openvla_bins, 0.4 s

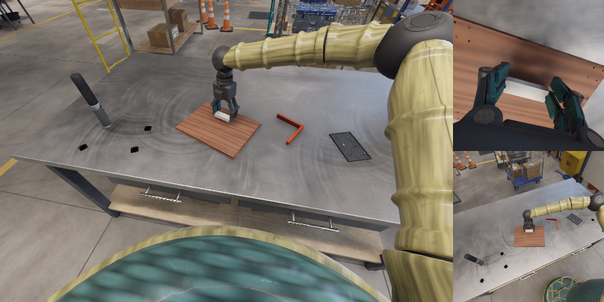R -6 -170 819, 1 65 76, 84 42 -36, 76. Camera 566, 0 -64 -77

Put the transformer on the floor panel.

129 132 136 128 128 130 150
